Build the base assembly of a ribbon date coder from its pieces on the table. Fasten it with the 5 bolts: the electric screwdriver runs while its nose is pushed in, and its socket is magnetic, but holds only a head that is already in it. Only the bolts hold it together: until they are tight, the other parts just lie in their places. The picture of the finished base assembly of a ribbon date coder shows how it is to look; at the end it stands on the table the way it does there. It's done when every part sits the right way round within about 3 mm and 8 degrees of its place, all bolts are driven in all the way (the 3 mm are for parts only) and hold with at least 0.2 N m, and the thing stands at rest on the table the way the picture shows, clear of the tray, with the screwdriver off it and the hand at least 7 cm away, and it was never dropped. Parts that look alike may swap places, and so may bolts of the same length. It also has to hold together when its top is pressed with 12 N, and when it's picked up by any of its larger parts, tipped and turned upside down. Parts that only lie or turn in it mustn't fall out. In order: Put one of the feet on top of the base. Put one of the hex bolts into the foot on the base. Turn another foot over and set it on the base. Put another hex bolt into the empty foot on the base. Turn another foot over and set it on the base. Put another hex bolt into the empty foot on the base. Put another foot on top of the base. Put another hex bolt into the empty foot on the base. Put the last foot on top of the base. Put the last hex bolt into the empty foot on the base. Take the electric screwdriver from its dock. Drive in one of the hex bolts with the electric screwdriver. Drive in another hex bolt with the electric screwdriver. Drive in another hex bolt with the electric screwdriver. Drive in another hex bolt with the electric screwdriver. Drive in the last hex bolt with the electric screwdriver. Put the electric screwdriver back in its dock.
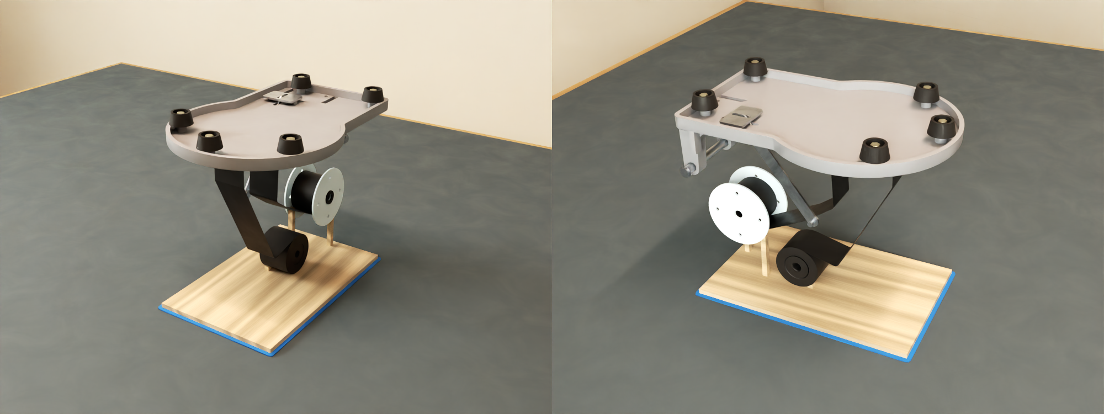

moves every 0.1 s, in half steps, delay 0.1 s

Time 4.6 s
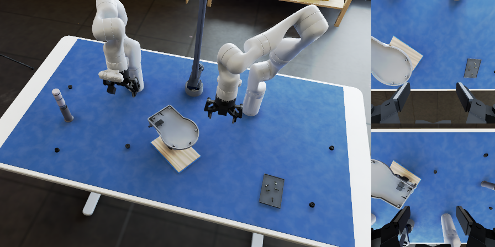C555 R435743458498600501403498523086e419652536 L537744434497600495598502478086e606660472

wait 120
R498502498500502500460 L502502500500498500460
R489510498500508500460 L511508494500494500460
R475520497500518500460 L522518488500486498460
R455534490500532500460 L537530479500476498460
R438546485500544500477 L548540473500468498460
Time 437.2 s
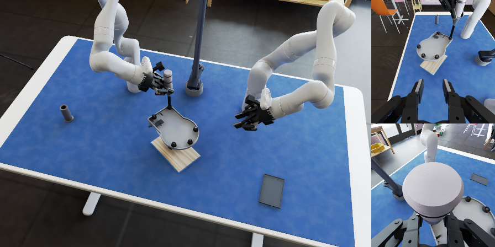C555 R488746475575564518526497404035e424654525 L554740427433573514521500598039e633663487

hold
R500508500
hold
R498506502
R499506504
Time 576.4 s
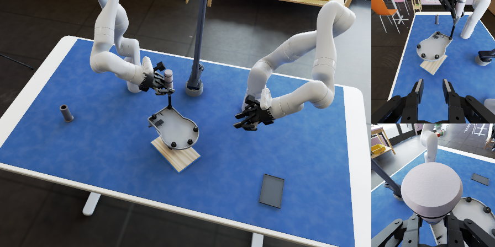C555 R489745475574564520527499404035e424654525 L554740427433573514521500598039e633663487

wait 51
R500502500
hold
hold
R498502500
hold
hold
R498500500
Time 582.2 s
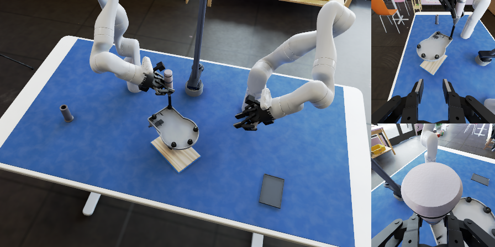C555 R489745475575564520527498404035e424654524 L554740427433573514521500598039e633663487

R496500501
hold
hold
hold
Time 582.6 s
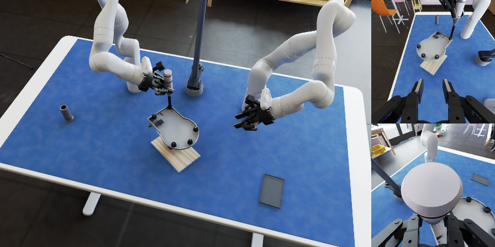C555 R488745475575563519526498404035e424654525 L554740427433573514521500598039e633663487

hold
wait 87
R500500500
R500498500
R500494500
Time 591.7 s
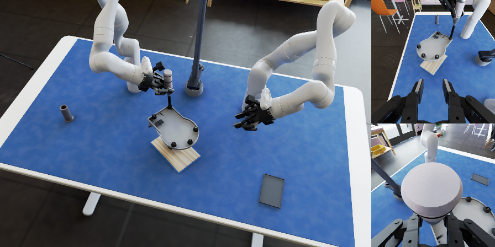C555 R488745475575563520526499404035e424654524 L554740427433573514521500598039e633663487

R502492500
R504490499
R506492499
R508494499
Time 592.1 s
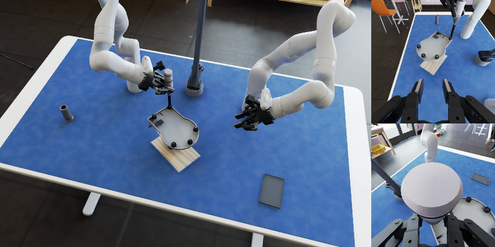C555 R489744475574564520526499404035e424654525 L554740427433573514521500598039e633663487

R508496499
R508498500
R508498500
R508498500
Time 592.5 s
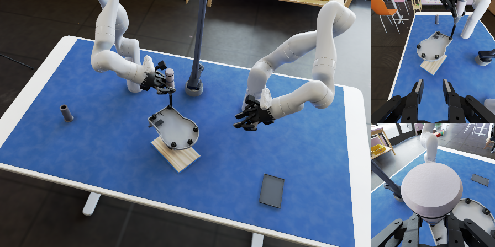C555 R491744475574564520527499404035e425654525 L554740427433573514521500598039e633663487

R508498499
R506498499
hold
hold
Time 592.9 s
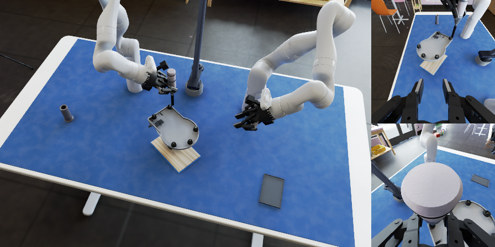C555 R492744475574564520527499404035e425654525 L554740427433573514521500598039e633663487

R500498500
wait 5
R500500500
R500502500
R500506500
R500508498
R498506498
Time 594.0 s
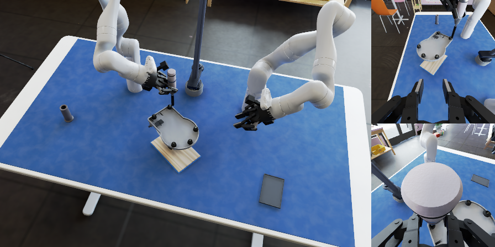C555 R492745475574564520527499404035e425654524 L554740427433573514521500598039e633663487

R496504501
hold
R496500501
R496498499
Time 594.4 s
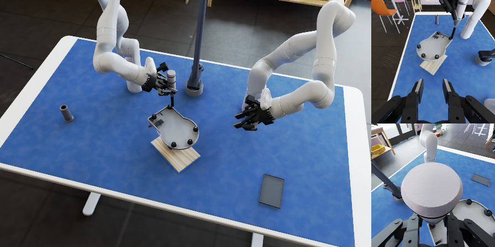C555 R492746475574564520526499404035e425654524 L554740427433573514521500598039e633663487

R494498499
hold
R496498501
hold
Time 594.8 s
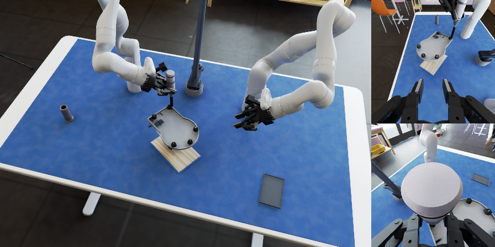C555 R491746475574564520526499404035e425654524 L554740427433573514521500598039e633663487

hold
hold
hold
R502496500
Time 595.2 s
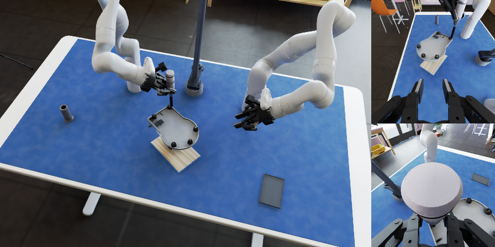C555 R491746475574564520526499404035e424654524 L554740427433573514521500598039e633663487

R502492500
R500488500
R498484498
R494484499
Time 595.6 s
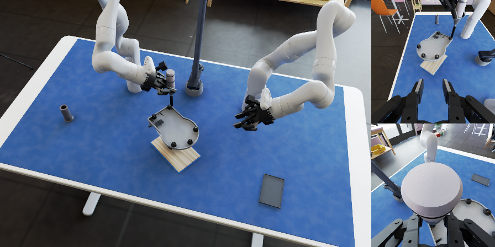C555 R491745475574564520527499404035e425654525 L554740427433573514521500598039e633663487

R488484500
R488488500
R490490500
R494492501
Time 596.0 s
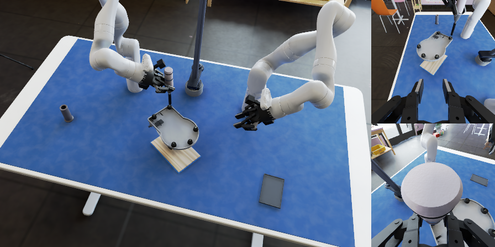C555 R489742475574564519526499404035e425653526 L554740427433573514521500598039e633663487

hold
hold
hold
hold
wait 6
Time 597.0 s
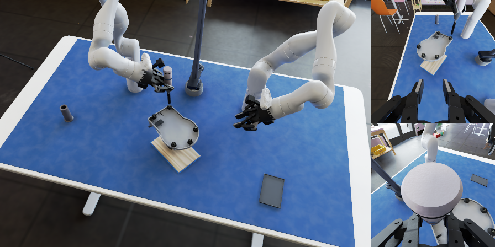C555 R488741475574564520527499404035e424653527 L554740427433573514521500598039e633663487

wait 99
R498502500
R500506500
R500512498
R502512498
R500510500
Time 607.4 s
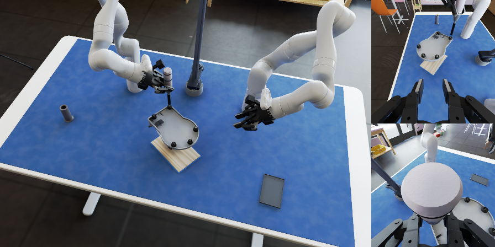C555 R488743475574564520527499404035e424654525 L554740427433573514521500598039e633663487

R500506500
R500504500
R500502500
hold
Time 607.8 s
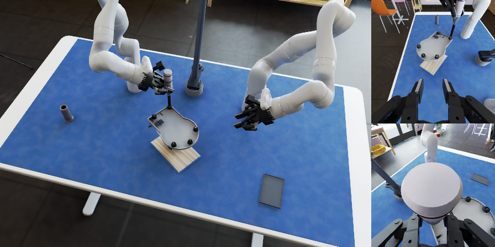C555 R488744475574564520527499404035e424654525 L554740427433573514521500598039e633663487

R500500500
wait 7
R498498500
R498500500
hold
hold
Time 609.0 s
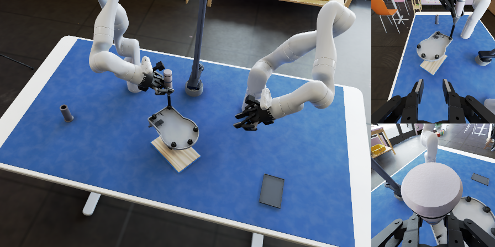C555 R488745475574564520527499404035e424654525 L554740427433573514521500598039e633663487

R500502500
hold
hold
hold
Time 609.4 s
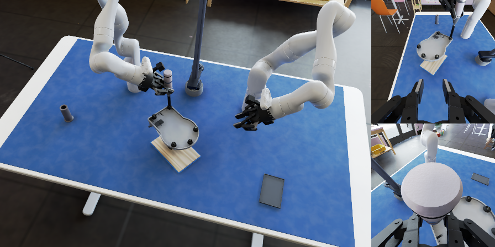C555 R488745475574564520527499404035e424654524 L554740427433573514521500598039e633663487

hold
hold
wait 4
R500500500
hold
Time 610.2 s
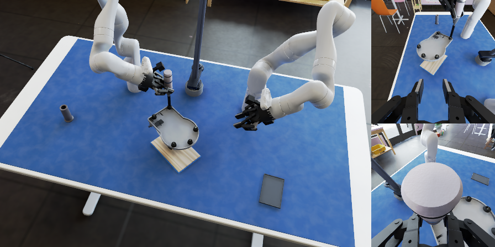C555 R488745475574564520527499404035e424654524 L554740427433573514521500598039e633663487

hold
hold
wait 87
R498502500
R498506500
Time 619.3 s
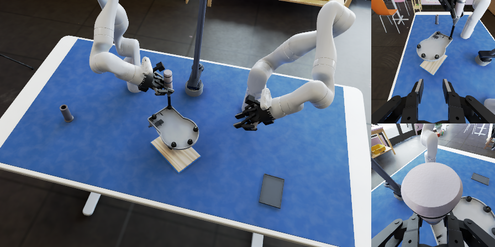C555 R488746475574564520527499404035e424654524 L554740427433573514521500598039e633663487

R500510500
R500512500
R500508500
hold
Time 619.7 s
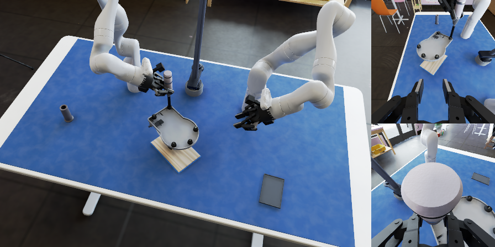C555 R488747475574564520527499404035e424654524 L554740427433573514521500598039e633663487

R500506500
R500508500
R500510498
hold
